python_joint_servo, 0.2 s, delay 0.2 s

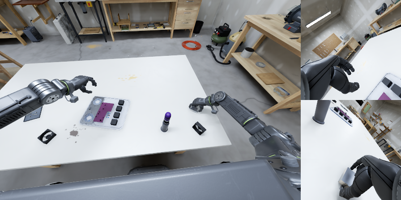R joints 23 50 -35 65 94 -53 -71, 496 -369 779, 0 0 -100, 59 81 0, 38, tips 12 4 104, 12 74 105, 5 36 62, -8 34 56, -18 32 50. L joints 58 75 -71 115 52 -30 31, 541 259 1025, 31 -15 -94, -85 40 -34, 28, tips 13 -19 105, 20 -60 105, 5 -60 105, -8 -34 55, -17 -33 50. Torso joints 788. Base. Head -6 54. Camera 126 -8 1449, 58 -6 -81, -10 -99 0
right.servo_j([0.408, 0.869, -0.611, 1.138, 1.648, -0.929, -1.235])
right.gripper.move(0.038)
right.move_thumb(0.012, 0.004, 0.104)
right.move_index(0.012, 0.074, 0.105)
right.move_middle(0.005, 0.036, 0.062)
right.move_ring(-0.008, 0.034, 0.056)
right.move_little(-0.018, 0.032, 0.050)
left.servo_j([1.017, 1.300, -1.231, 2.009, 0.912, -0.516, 0.535])
left.gripper.move(0.028)
left.move_thumb(0.013, -0.019, 0.105)
left.move_index(0.020, -0.060, 0.105)
left.move_middle(0.005, -0.060, 0.105)
left.move_ring(-0.008, -0.034, 0.055)
left.move_little(-0.017, -0.033, 0.050)
torso.move(0.788)
base.move(0.000, 0.000, 0.000)
head.move(-0.104, 0.942)

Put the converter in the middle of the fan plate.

right.servo_j([0.409, 0.866, -0.610, 1.132, 1.649, -0.930, -1.239])
right.gripper.move(0.031)
right.move_thumb(0.012, 0.010, 0.104)
right.move_index(0.012, 0.070, 0.105)
left.move_thumb(0.013, -0.019, 0.104)
head.move(-0.104, 0.943)
